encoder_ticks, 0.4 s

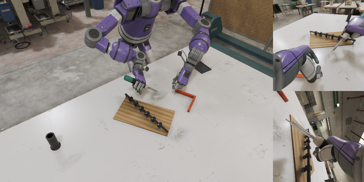R joints 90 72 -94 123 -8 -86 75, 498 -394 841, 26 -64 -73, 91 -8 40, 0, tips 35 64 103, 20 37 69, 6 36 68, -10 34 62. L joints 103 5 -84 62 89 -53 20, 545 -153 823, -42 -23 -88, -74 65 18, 1, tips 18 -35 107, 18 -59 108, 7 -43 75, -10 -40 66. Torso joints 371. Base. Camera 1149 -800 1596, -61 39 -69, 53 85 1
3069,2866,980,3452,1955,1073,2903,0,35,64,103,20,37,69,6,36,68,-10,34,62,3217,2110,1095,2753,3056,1443,2280,1,18,-35,107,18,-59,108,7,-43,75,-10,-40,66,371,0,0,2048

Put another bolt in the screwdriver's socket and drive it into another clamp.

3148,2870,997,3460,1995,1012,2665,0,34,64,102,21,46,57,6,43,58,-10,44,53,3232,2182,1174,2779,3172,1332,2000,1,18,-35,107,18,-59,108,7,-43,75,-10,-40,65,371,0,0,2048
